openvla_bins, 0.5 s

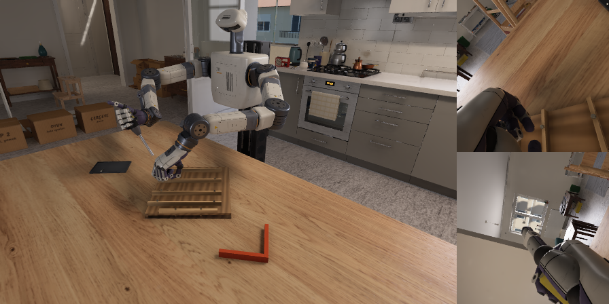R -365 -148 962, 39 -4 -92, -88 30 -38, 0, tips 67 94 80, 21 41 81, 5 40 80, -11 38 78, -29 45 75. L -208 101 923, -1 90 44, 92 -16 35, 4, tips 18 -33 106, 18 -61 108, 6 -44 74, -10 -40 66, -21 -39 59. Base. Camera 564, 1 -90 -43

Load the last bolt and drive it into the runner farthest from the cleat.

120 126 129 128 131 129 0 128 128 128 128 128 128 128 128 128 128 128 128 128 128 128 121 129 119 128 136 132 10 128 128 128 128 128 128 128 128 128 128 128 128 128 128 128 128 128 128
